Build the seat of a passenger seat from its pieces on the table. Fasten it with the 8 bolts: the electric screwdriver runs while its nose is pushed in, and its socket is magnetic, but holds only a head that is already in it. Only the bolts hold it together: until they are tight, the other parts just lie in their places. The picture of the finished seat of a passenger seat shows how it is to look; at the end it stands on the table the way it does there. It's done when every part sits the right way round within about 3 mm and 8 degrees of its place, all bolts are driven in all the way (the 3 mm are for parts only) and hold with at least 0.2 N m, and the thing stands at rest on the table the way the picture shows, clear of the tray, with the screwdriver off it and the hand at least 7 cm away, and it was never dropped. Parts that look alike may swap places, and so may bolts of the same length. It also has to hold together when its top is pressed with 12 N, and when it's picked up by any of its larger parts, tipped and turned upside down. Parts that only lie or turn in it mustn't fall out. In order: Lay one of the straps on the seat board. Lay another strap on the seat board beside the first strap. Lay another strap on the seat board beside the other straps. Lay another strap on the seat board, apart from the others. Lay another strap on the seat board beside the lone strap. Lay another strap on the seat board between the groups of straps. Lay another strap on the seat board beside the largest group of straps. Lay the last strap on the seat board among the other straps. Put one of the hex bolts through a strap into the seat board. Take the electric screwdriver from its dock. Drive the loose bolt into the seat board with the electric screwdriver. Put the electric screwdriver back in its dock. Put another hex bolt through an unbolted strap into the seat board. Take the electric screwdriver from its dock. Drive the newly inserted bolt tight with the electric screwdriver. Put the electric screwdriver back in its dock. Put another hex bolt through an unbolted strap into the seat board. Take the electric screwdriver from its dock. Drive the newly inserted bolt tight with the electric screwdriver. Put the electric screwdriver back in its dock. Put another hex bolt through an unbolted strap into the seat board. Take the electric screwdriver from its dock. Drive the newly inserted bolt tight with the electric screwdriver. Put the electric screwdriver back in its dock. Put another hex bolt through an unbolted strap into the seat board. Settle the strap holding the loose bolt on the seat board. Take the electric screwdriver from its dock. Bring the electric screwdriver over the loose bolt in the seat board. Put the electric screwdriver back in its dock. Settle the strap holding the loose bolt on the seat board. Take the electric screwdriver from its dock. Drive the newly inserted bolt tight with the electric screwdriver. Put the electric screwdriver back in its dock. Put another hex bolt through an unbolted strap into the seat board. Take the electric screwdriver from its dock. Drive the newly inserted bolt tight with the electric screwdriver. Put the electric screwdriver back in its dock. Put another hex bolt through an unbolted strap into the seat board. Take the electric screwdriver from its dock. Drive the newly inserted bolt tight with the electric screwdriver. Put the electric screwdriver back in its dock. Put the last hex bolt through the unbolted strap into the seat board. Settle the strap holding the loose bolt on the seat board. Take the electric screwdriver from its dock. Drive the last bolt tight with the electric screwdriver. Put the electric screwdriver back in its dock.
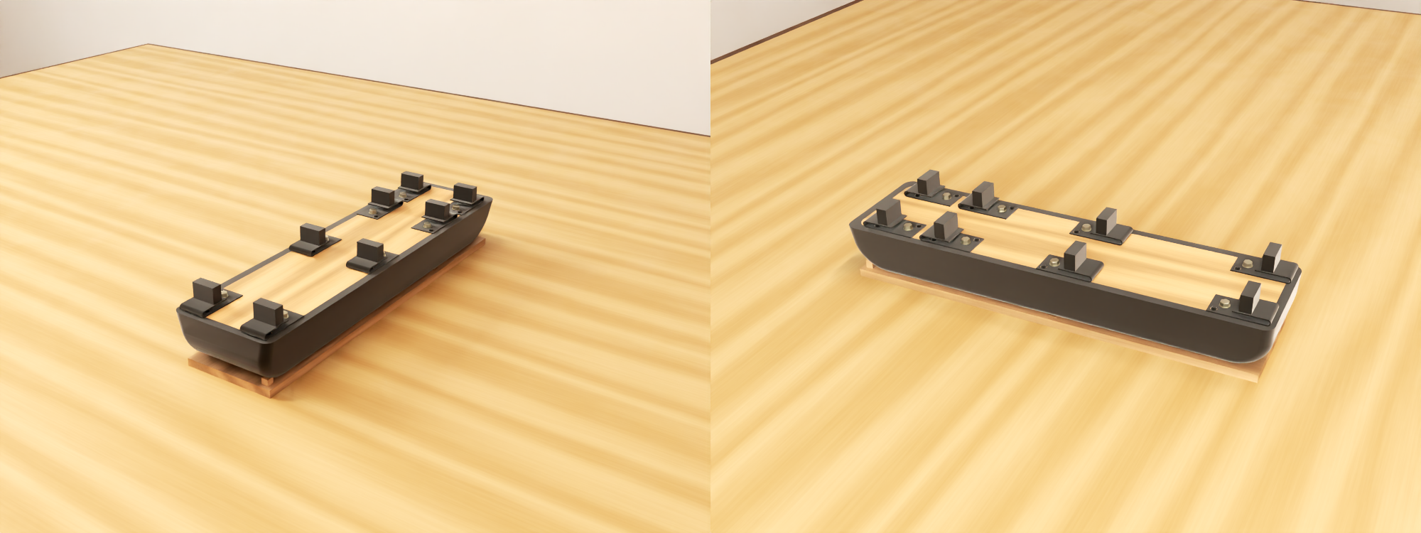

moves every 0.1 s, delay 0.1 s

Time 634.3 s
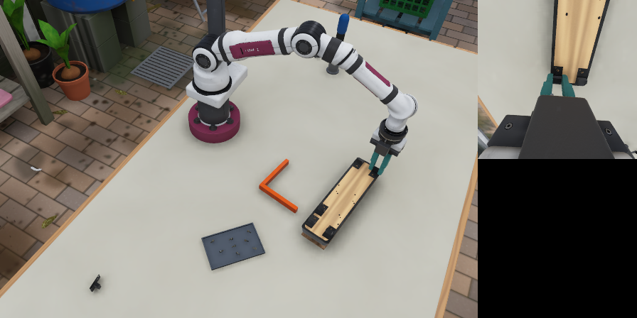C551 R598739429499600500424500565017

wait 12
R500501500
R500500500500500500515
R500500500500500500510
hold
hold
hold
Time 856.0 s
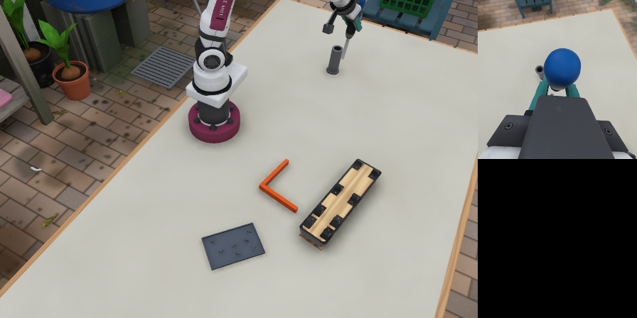C551 R592686539544576547570503429029

R501507552498497498500
R501511551499497498500
R500523539
R499540520
R499546507
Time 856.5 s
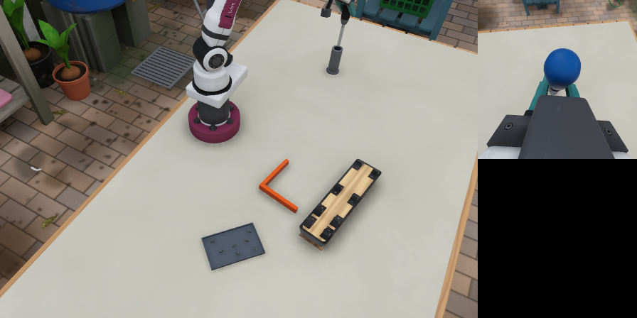C551 R592695561543577547573500432029

R500542502500500499500
R499536500
R499530498
R500523497
R500517498
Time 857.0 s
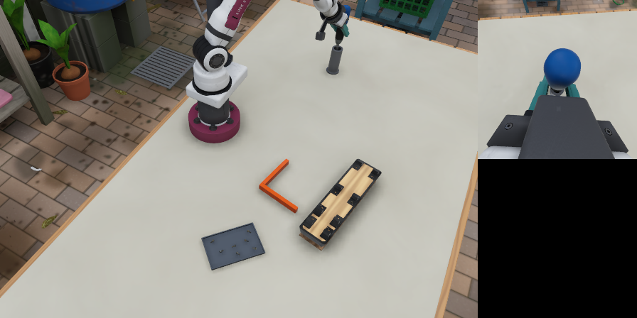C551 R592716561544576548573500432029

R500512498
R499507499
R499504500
hold
hold
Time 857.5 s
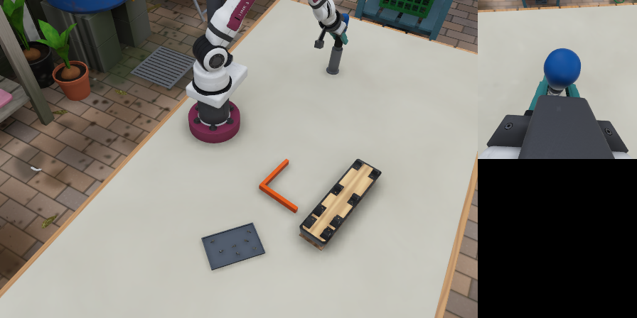C551 R592720561545576547573499432029

hold
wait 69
R499501501500500501526
hold
hold
R500500501
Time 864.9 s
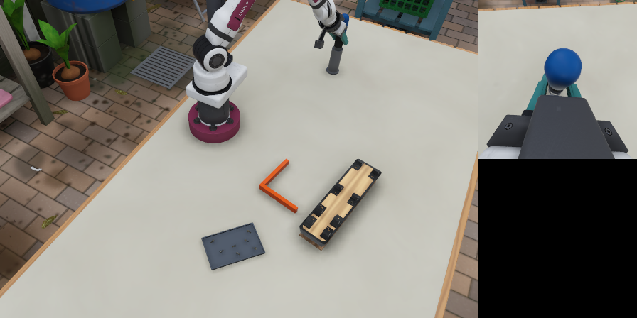C551 R592720561544577547573499432048

hold
hold
R498499497
R492495491
R485491483
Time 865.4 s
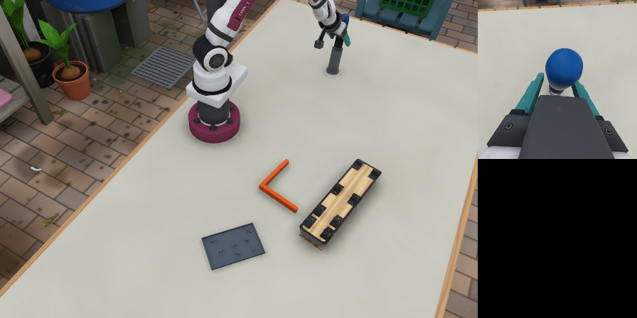C551 R591719560544577547573500432055

R477486473
R478483466
R495483464501502501500
R511487462503507503465
R518492457505513506500
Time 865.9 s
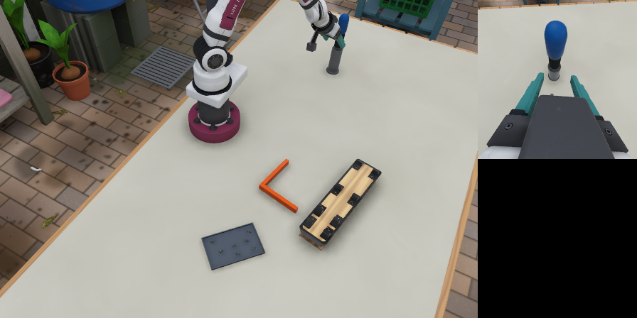C551 R586710541545576547570503429055

R521495452507518507500
R520497451508522508500
R518497450509524508500
R515497450510525508500
R512500450511526508500
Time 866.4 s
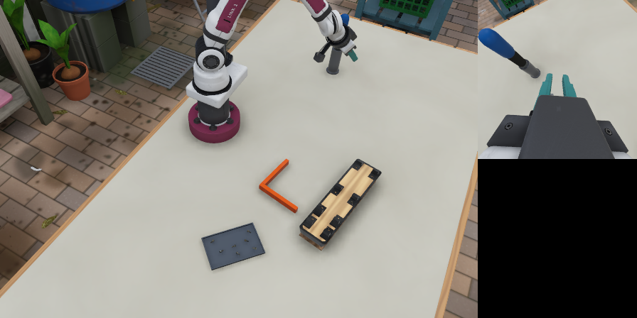C551 R594708517551575542540522411020

R509503450512526507500
R508505448512527507500
R507506448513527507500
R504506449513527507500
R501504450513527507500
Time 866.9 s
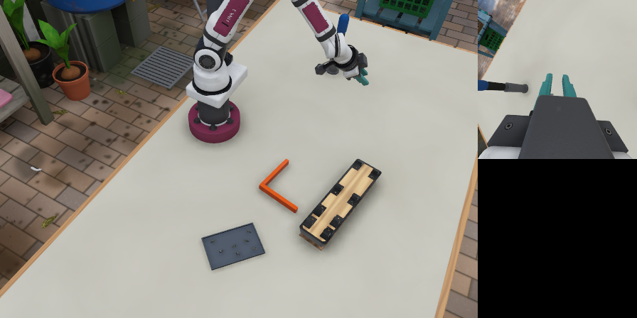C551 R598710490559573533491547412020

R498504450514528506500
R495505450514528505500
R493506450515528504500
R490506451515528504500
R487506451515527504500
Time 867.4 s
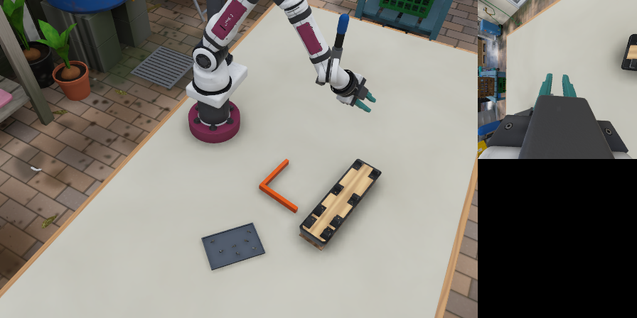C551 R595713463567571522448565445020

R486506451515527503500
R484506451516528502500
R481507451516528501500
R479507452516527501500
R477506454516527501500
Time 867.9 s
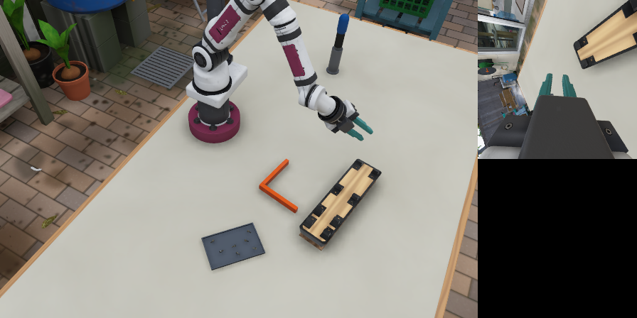C551 R586716437572569509431572498020

R476507455516527500500
R474507456516527499500
R472507456516527498500
R470508456516526497500
R468508458515526497500
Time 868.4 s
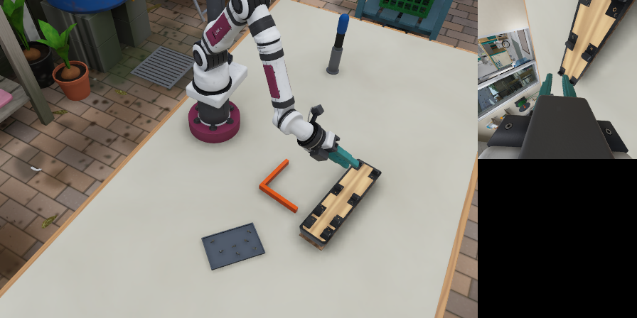C551 R570720411575566493448565556020

R466508460515526496500
R463507462516526496500
R461507464516526495500
R461508466515525494500
R461511468514524494500
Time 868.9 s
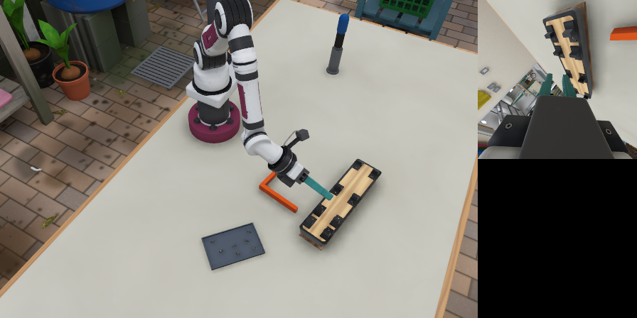C551 R549724392574563477489546588020

R460512471514524493500
R458511474514524493500
R457510476513523493500
R456511477512522492500
R454514479512521492500
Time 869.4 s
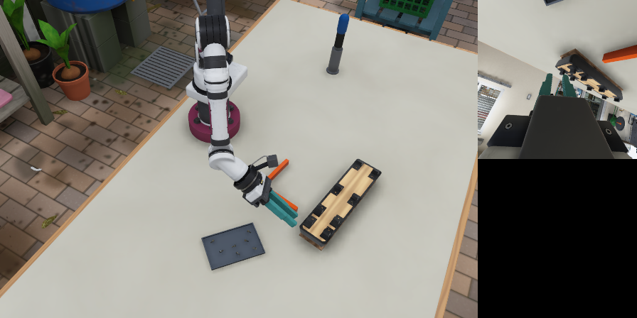C551 R529729379571560463528524593020

R453515483511520492500
R454517486509518493500
R456520487508515494500
R461521490506511496500
R471521494503506498500
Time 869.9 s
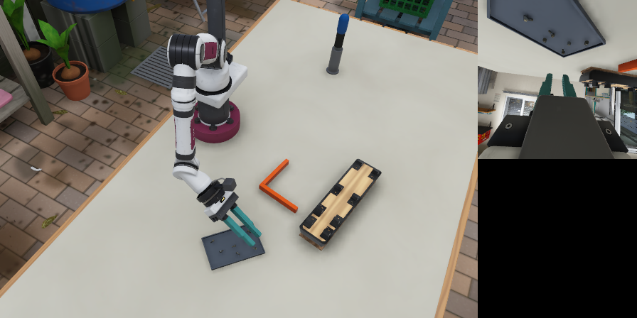C551 R505738371566558452558501582020

R481518497
R490513499
R497509500500501501500
hold
hold
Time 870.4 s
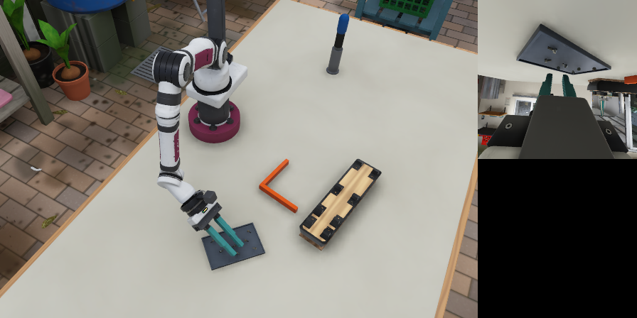C551 R498745370565558451561500579020

hold
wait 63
R499499500
R499494500500500501500
R499490500503500504500
R500489502508499512500
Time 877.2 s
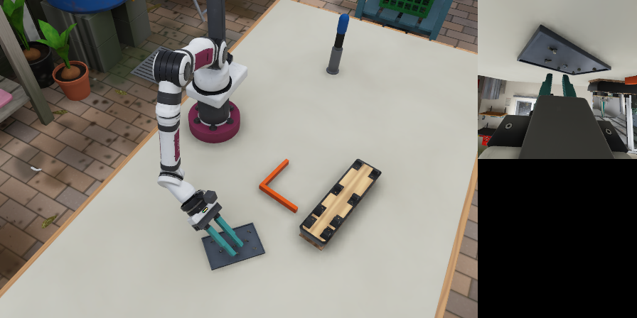C551 R497744370564559451561500579020

R501490503512498518500
R500493501512498519500
R499496499511498518500
R499498499510498515500
R500499500509499513500
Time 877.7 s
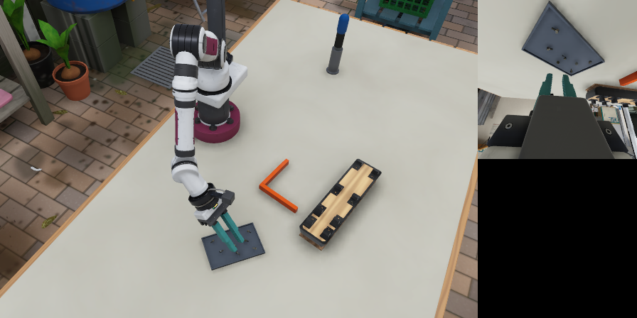C551 R497740371543584468558502582020

R500499500508499512500
R500500500508499512500
R500502501509499512500
R499503501509499513500
R499505501510498515500
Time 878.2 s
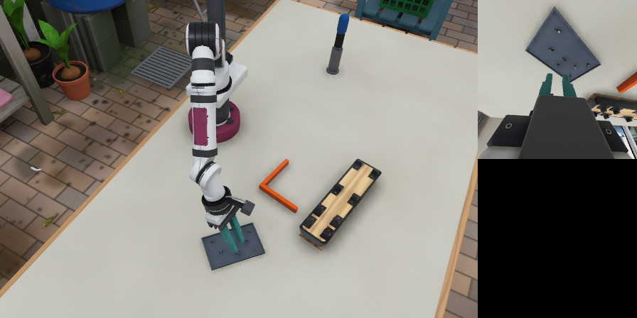C551 R497740371523596484555501583020

R498508501511498516500
R497513501510499514500
R498516501507499510500
R499513501503499505500
R500508500
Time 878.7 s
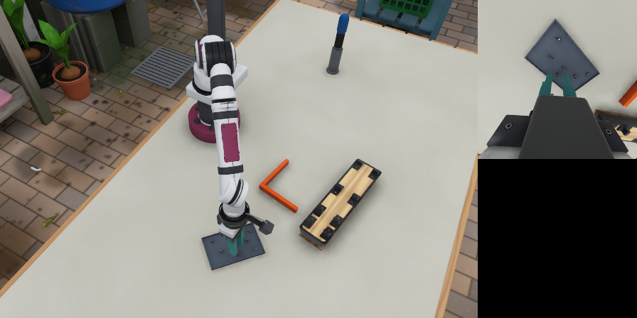C551 R497747372500600501553499585020

R500504500
R500501500500500500500
hold
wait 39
R500500500500500500497
R500501500
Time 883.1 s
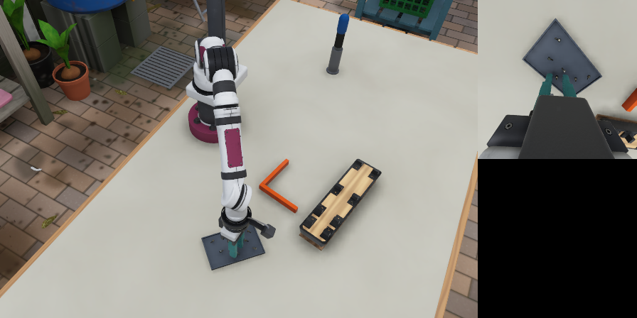C551 R497747371500600501553499585020

R500503500500499500500
R500505500500498500497
R501506499
R501505499500499500500
R500502499
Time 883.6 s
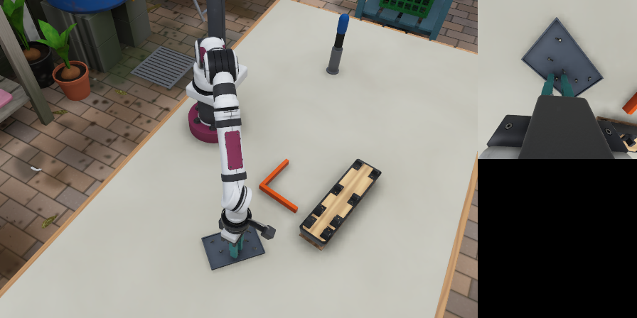C551 R497750371500600501551499586014

hold
hold
R500500500500499500497
hold
R500500500500500500500
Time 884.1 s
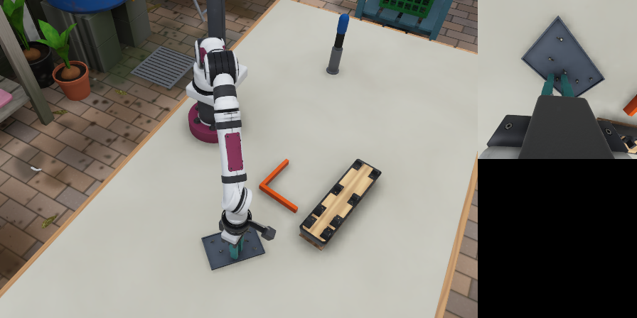C551 R497750371500600501550499587011

R500500500500500500497
hold
R500500500500500500497
hold
hold
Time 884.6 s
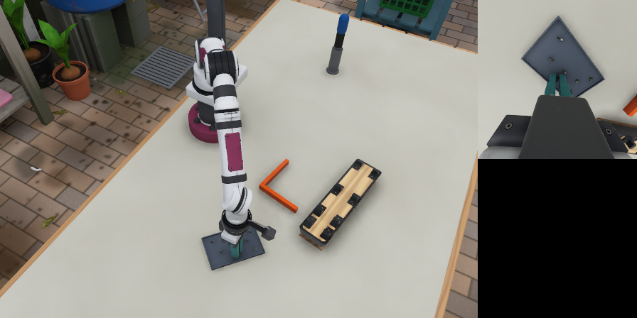C551 R497750371500600501550499587006

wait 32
R500499500
R500495500
R499492501500497500500
R497490503500489500500
R495490504500479500500
R495493504500467500500
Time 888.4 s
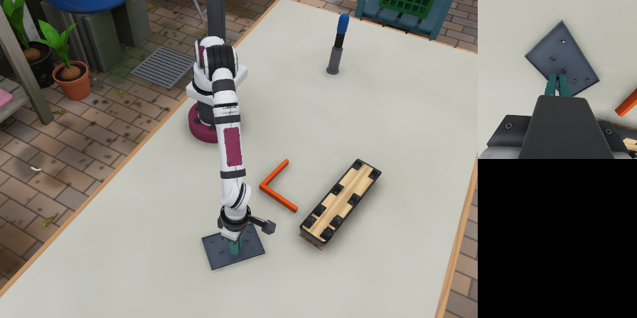C551 R495746372500600500534500594006

R496495504500458500500
R497496504500455500500
R497497504501454501500
R497497503501453501500
R497497503500453500500
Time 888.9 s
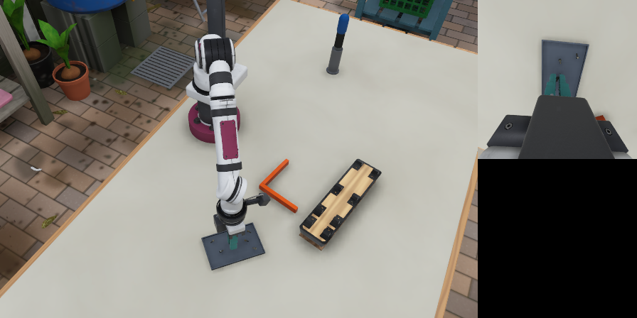C551 R493743374499600500444500583006

R497497504500453500500
R497498503500454500500
R496499503501454500500
R496500504501453500500
R496500503500453500500
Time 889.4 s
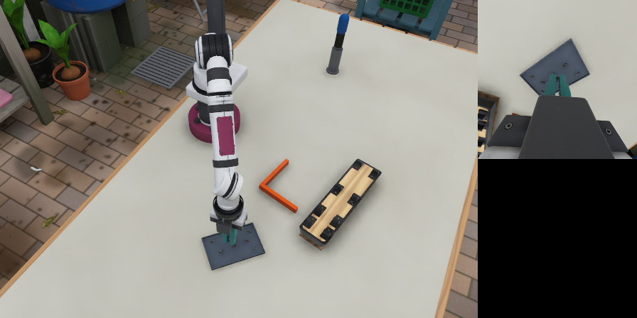C551 R491743376500600500400500509006

R496500503500453501500
R496500503500453501500
R497501503500453500500
R497502503500453500500
R496502503500453500500
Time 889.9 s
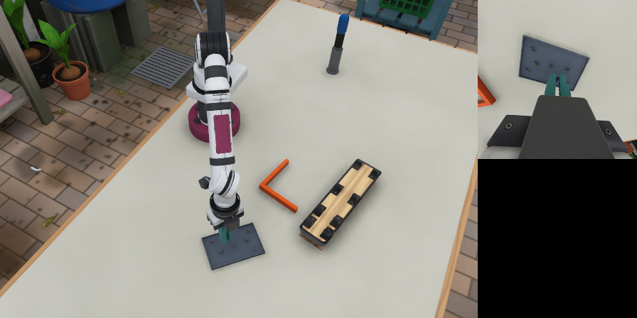C551 R489743377500600499431499428006

R496503503500453500500
R497505503500454500500
R497507503500455500500
R497509503500457500500
R497510503500466501500
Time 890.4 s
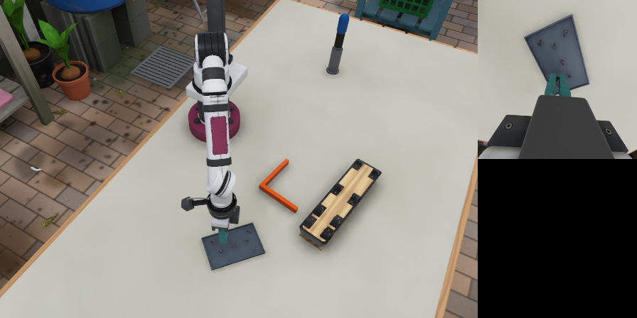C551 R488747379501600500507500400006

R498510502500477501500
R499508501500488500500
R500504500500496500500
R500501500499499500500
R500500500500499500506
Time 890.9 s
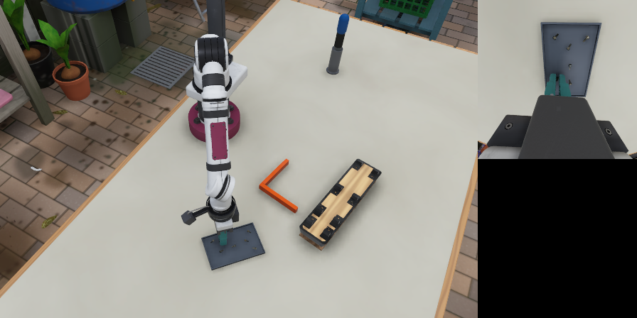C551 R487750379500600499524499403006

hold
hold
hold
R500498500
R501492500
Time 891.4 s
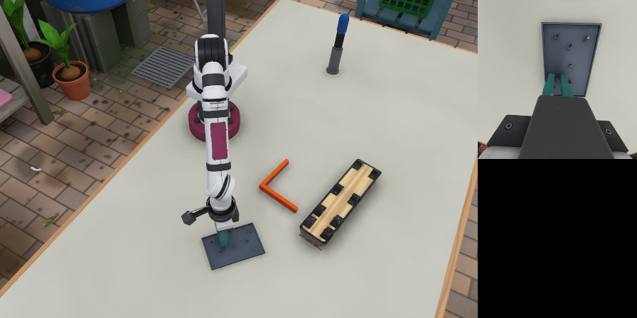C551 R487749379500600500524500403012

R502488500499500502500
R502488500498500507500
R501491500497501513508
R500495500495500521500
R500498500493500526500
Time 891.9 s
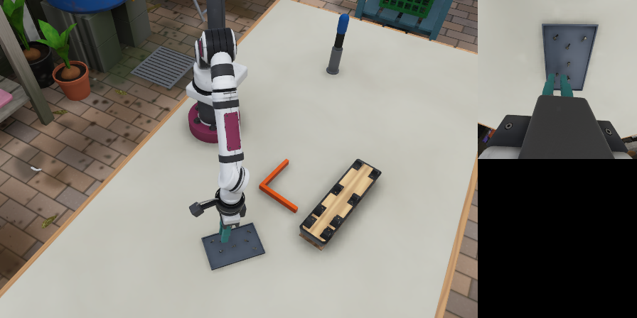C551 R488744379481598495524500403020

R499499499492500529500
R499500499492500531500
R498503499492500533500
R498505499492500531500
R498504500493500524500
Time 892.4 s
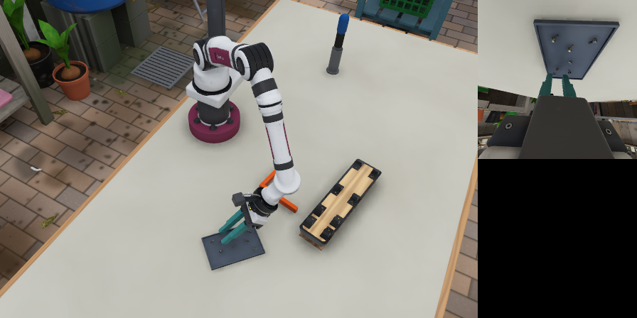C551 R487745379428567482524500403020

R498503501495500517500
R499502501498500509500
hold
R499500500
hold
